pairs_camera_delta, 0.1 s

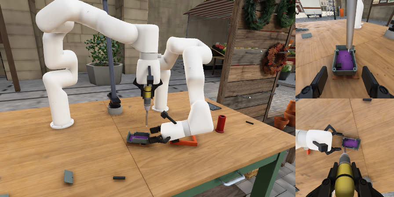R -1 -25 736, -3 94 33, -100 0 -9, 31. L 25 178 795, -95 24 18, 10 -33 94, 78. Camera 480, 3 -94 -33

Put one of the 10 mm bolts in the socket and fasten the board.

R: position x=-25 y=+6 z=+9 rotation rx=-0.1 ry=+3.3 rz=+1.2 grip=-31 | L: position x=-21 y=+6 z=+7 rotation rx=+0.2 ry=+0.1 rz=-1.7
